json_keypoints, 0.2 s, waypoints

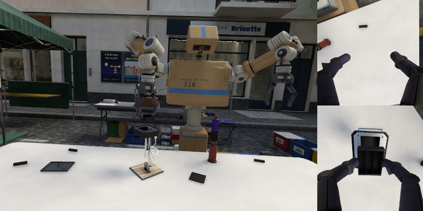R 452 -299 261, 0 0 -100, -64 77 0, 42, tips 0 -29 146, 0 29 146. L 352 341 333, 0 0 -100, 26 97 0, 77, tips 0 47 146, 0 -46 146. Base. Camera 1158 -224 409, -99 -3 -14, -4 100 4
{"right": {"points": [451.8, -299.1, 381.4, 471.4, -322.7, 261.4, 432.0, -275.5, 261.5], "thumb": [0.0, -28.8, 145.6], "index": [0.0, 29.3, 146.3]}, "left": {"points": [351.7, 340.5, 452.8, 364.2, 387.5, 332.9, 339.0, 294.1, 332.7], "thumb": [0.0, 47.2, 146.1], "index": [0.0, -46.1, 146.4]}, "base": [0.0, 0.0, 0.000]}

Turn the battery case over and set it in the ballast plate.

{"right": {"points": [451.7, -297.2, 378.2, 465.7, -318.2, 258.6, 435.9, -282.4, 257.9], "thumb": [0.0, -8.9, 139.5], "index": [0.0, -0.5, 135.5]}, "left": {"points": [351.6, 340.5, 452.8, 364.1, 387.6, 332.9, 338.9, 294.1, 332.6], "thumb": [0.0, 47.6, 146.0], "index": [0.0, -47.0, 146.3]}}
